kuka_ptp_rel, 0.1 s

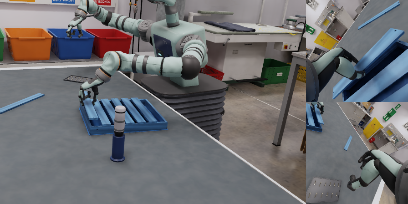R joints 77 84 -34 113 115 -86 53, 541 -240 234, -2 8 -100, 91 42 1, 29, tips 13 11 91, 13 68 92, 5 37 62. L joints 73 74 -55 99 82 -68 59, 630 280 75, 0 -1 -100, -99 14 0, 16, tips 12 -20 105, 12 -60 106, 5 -38 53. Torso joints 133. Base. Camera 1020 1501 567, -46 -82 -35, -88 46 9

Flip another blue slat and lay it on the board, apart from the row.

R: PTP_REL {A1 -0.02, A2 0.23, A3 -0.14, A4 0.31, A5 -0.39, A6 -0.40, A7 -0.26}
R: GRIP(28.9)
L: PTP_REL {A1 -0.38, A2 -0.19, A3 -0.05, A4 -0.20, A5 -0.47, A6 0.43, A7 -0.14}
L: GRIP(1.4)
